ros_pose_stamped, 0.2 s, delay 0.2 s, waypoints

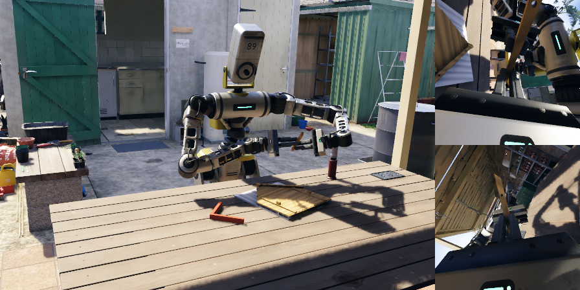R 347 132 238, 54 82 16, 56 -21 -80, 9. L 314 169 205, -64 -72 -26, -56 21 80, 9. Base. Camera 1786 -891 666, -88 40 -25, 41 91 3
right_pose: {position: {x: 0.3473, y: 0.1324, z: 0.2382}, orientation: {x: -0.647, y: -0.013, z: -0.433, w: 0.627}}
right_gripper: {position: 0.0091}
left_pose: {position: {x: 0.3136, y: 0.1692, z: 0.2051}, orientation: {x: 0.629, y: -0.484, z: -0.041, w: 0.607}}
left_gripper: {position: 0.0091}
base: {forward: 0.0000, left: 0.0000, turn_left: 0.000}

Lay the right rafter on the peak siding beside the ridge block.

right_pose: {position: {x: 0.3473, y: 0.1323, z: 0.2381}, orientation: {x: -0.646, y: -0.014, z: -0.429, w: 0.631}}
right_gripper: {position: 0.0000}
left_pose: {position: {x: 0.3134, y: 0.1692, z: 0.2055}, orientation: {x: 0.629, y: -0.484, z: -0.042, w: 0.607}}
left_gripper: {position: 0.0281}
